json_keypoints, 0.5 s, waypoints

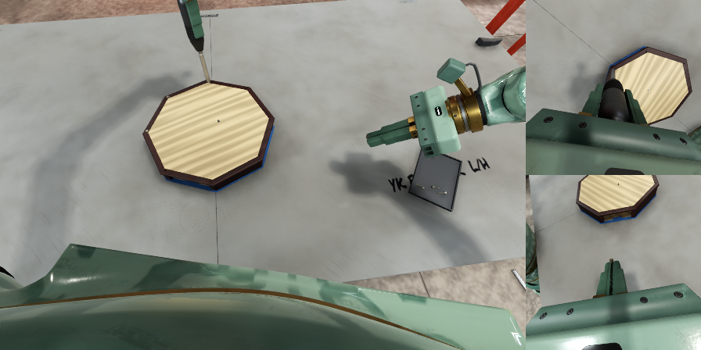R 455 -180 119, 0 73 -68, 100 0 0, 2. L 652 228 192, 0 0 -100, -75 -66 0, 36. Base. Camera 172 8 486, 43 6 -90, 14 -99 0
{"right": {"points": [455.2, -267.5, 200.9, 444.4, -179.9, 118.9, 466.1, -179.9, 118.9]}, "left": {"points": [651.9, 228.4, 312.2, 630.8, 209.7, 192.2, 673.2, 247.0, 192.2]}, "base": [0.0, 0.0, 0.000]}

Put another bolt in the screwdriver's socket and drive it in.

{"right": {"points": [455.5, -267.3, 200.8, 445.5, -179.8, 118.7, 465.6, -179.8, 118.7]}, "left": {"points": [651.9, 228.0, 307.3, 638.8, 217.0, 187.3, 664.8, 239.8, 187.3]}, "base": [-0.1, 0.0, 0.000]}
